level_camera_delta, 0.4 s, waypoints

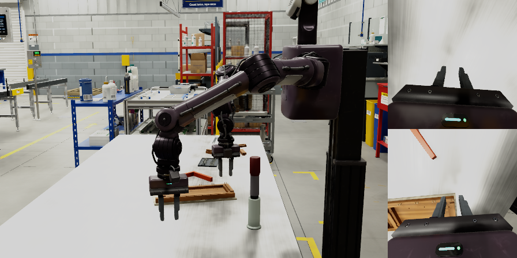R 128 508 1666, 0 100 0, 99 0 17, 31. L -78 480 1151, 0 100 0, -98 0 -18, 31. Base. Camera 1336, 0 19 98, 100 1 0

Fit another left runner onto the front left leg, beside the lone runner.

R492486643500503500540 L500500500500500500500 B500500500
